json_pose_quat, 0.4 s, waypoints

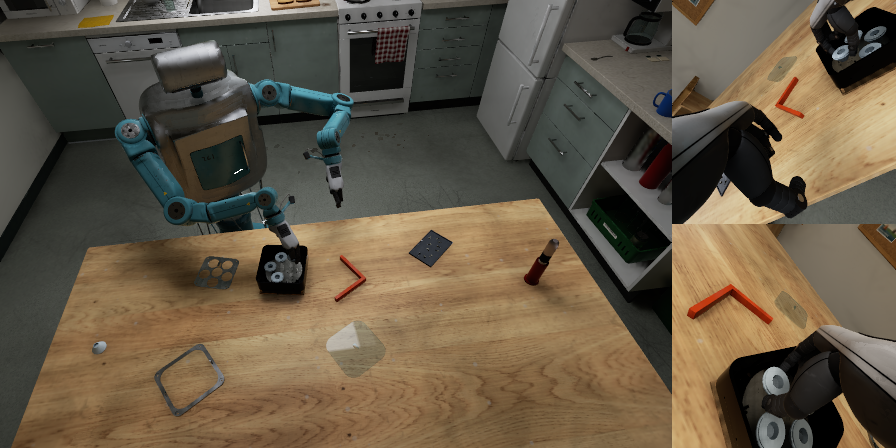R 584 54 844, 4 0 -100, 100 -2 4, 24, tips 15 20 124, 15 73 126, 6 44 69. L 480 290 898, 0 0 -100, -97 26 0, 38, tips 15 -11 114, 15 -83 115, 6 -44 74. Base. Camera 1358 -223 1902, -58 34 -75, 53 85 -3
{"right": {"position": [0.584, 0.054, 0.844], "rotation": [0.013, 0.713, 0.701, 0.012], "gripper": 0.024, "thumb": [0.015, 0.020, 0.124], "index": [0.015, 0.073, 0.126], "middle": [0.006, 0.044, 0.069]}, "left": {"position": [0.480, 0.290, 0.898], "rotation": [0.000, -0.607, 0.794, 0.003], "gripper": 0.038, "thumb": [0.015, -0.011, 0.114], "index": [0.015, -0.083, 0.115], "middle": [0.006, -0.044, 0.074]}, "base": [0.000, 0.000, 0.000]}

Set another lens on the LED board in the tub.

{"right": {"position": [0.583, 0.054, 0.841], "rotation": [0.012, 0.713, 0.701, 0.013], "gripper": 0.009, "thumb": [0.015, 0.024, 0.124], "index": [0.015, 0.070, 0.125]}, "left": {"position": [0.479, 0.290, 0.897], "thumb": [0.015, -0.010, 0.114]}}
